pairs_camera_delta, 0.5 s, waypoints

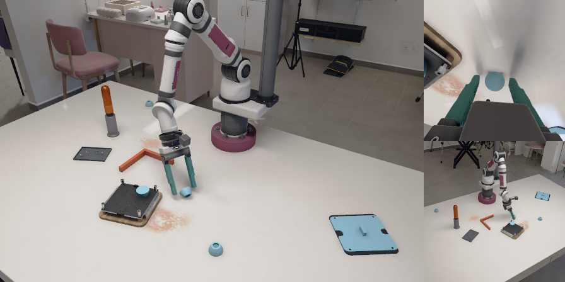R -85 140 1026, 22 96 19, 85 -28 44, 54. Camera 1455, 0 -85 -53

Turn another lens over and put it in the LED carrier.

position x=+2 y=+5 z=+1 rotation rx=+0.1 ry=+1.4 rz=+0.9
